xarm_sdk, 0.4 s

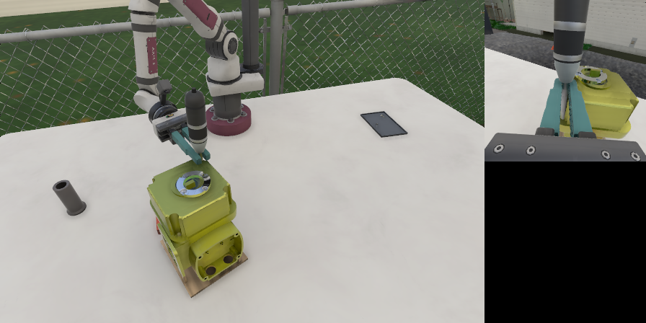R 423 -125 206, 90 42 -15, 42 -91 1, 10. Camera 866 -125 561, -74 15 -65, 22 97 -4
arm.set_servo_cartesian([423.4, -125.1, 206.2, 176.7, -81.2, 28.4])
arm.set_gripper_position(103)

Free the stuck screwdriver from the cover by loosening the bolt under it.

arm.set_servo_cartesian([422.2, -122.8, 206.8, 179.6, -81.7, 41.1])
arm.set_gripper_position(0)
